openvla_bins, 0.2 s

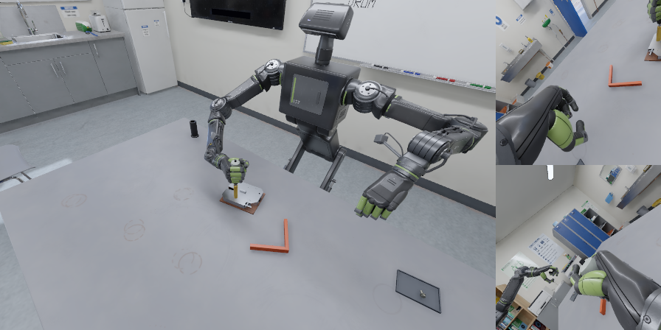R 15 15 812, 96 8 -26, -26 47 -84, 0, tips 36 65 102, 19 35 73, 6 33 72, -9 30 67, -20 29 64. L 331 133 630, -3 78 63, 85 -31 42, 10, tips 17 -29 106, 17 -65 108, 6 -43 74, -10 -40 66, -21 -39 59. Base. Camera 714, 2 -78 -63

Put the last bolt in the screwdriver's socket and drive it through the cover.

128 121 122 128 127 130 0 128 128 128 128 128 128 128 128 128 128 128 128 128 128 128 138 139 128 127 108 112 25 128 128 128 128 128 128 128 128 128 128 128 128 128 128 128 128 128 128
